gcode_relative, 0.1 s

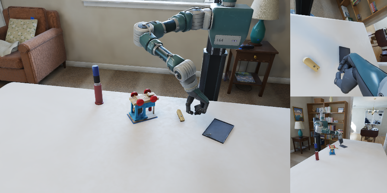R 532 -150 64, 33 -12 -94, -39 88 -25, 0, tips 17 37 107, 19 57 108, 6 43 74, -10 40 66, -21 39 60. Base. Camera 1397 -248 662, -85 -12 -51, -15 99 1

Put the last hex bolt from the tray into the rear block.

G91 G1 X4.3 Y6.5 Z0.8 A-0.1 B1.7 C5.5 S0.0
